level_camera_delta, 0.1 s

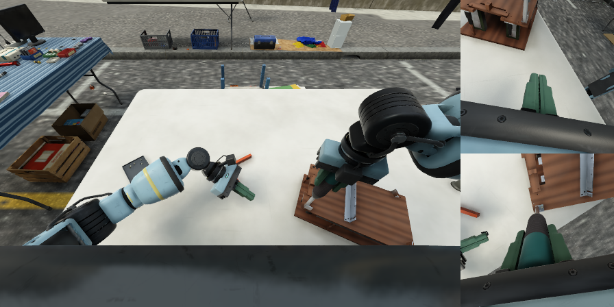R 244 372 198, 1 100 0, 91 -1 -41, 32. L 66 511 226, 80 47 -37, -41 0 -91, 0. Base. Camera 608, 0 78 62, 100 0 0

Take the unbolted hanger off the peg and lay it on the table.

R500499500500500500468 L450514488499500500499 B500500500
